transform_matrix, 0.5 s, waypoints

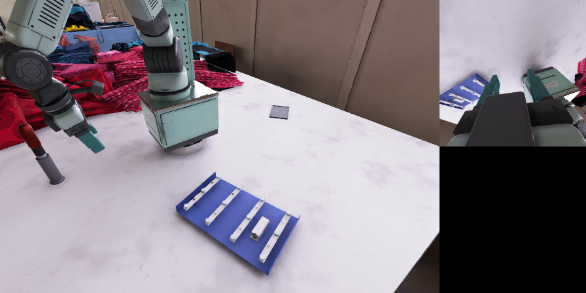R 177 -327 244, -21 26 -94, -98 -4 21, 62. Camera 772 -308 553, -69 44 -58, 56 83 -3
matrix: -0.013 -0.977 -0.212 0.177 -0.965 -0.043 0.257 -0.327 -0.260 0.208 -0.943 0.244; gripper: 0.062

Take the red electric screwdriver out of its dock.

matrix: -0.093 -0.989 -0.111 0.024 -0.988 0.078 0.135 -0.456 -0.125 0.122 -0.985 0.280
